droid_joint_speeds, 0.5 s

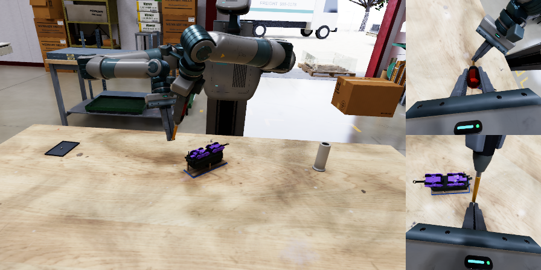R joints 83 61 -80 135 -109 75 45, 536 -226 105, 40 24 -88, 51 -86 0, 2. L joints 101 -11 -87 40 125 -101 -48, 607 -183 229, -41 -24 -88, -90 29 33, 30. Torso joints 574. Base. Camera 1369 -67 527, -90 -4 -44, -7 100 4

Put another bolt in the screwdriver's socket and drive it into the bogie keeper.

[-0.01, 0.00, 0.00, 0.01, -0.02, 0.00, 0.02, 1.00, 0.00, 0.00, 0.00, 0.00, 0.00, 0.00, 0.00, 0.84, 0.000, 0.000, 0.000, 0.000]
